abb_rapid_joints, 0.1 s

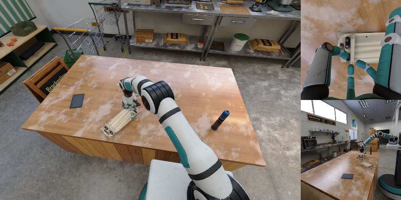R joints -40 66 62 0 51 -54, 583 437 61, 0 0 -100, -6 100 0, 28, tips 0 -22 133, 113 -37 129, 13 17 133, -13 18 133, -112 -36 130. Torso joints 720. Base. Camera 18 201 900, 61 9 -78, 15 -99 0
MoveAbsJ [-39.8,65.9,62.5,0.0,51.5,-53.5], vmax, fine, tool0;
g_MoveTo 27.7;
Set_thumb [0.0,-21.8,132.5];
Set_index [113.1,-36.8,128.9];
Set_middle [13.2,17.5,132.7];
Set_ring [-12.8,17.8,132.5];
Set_little [-111.6,-36.0,130.5];
Set_torso [720.0];
Set_base [0.0,0.0,0.0];

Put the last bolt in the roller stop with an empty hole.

MoveAbsJ [-39.8,66.1,62.2,-0.1,51.6,-53.4], vmax, fine, tool0;
g_MoveTo 27.9;
Set_thumb [0.0,-21.7,132.5];
Set_index [113.0,-36.7,128.9];
Set_middle [13.4,17.6,132.7];
Set_ring [-12.8,17.9,132.5];
Set_little [-113.2,-36.5,129.6];
Set_base [0.0,5.8,0.0];
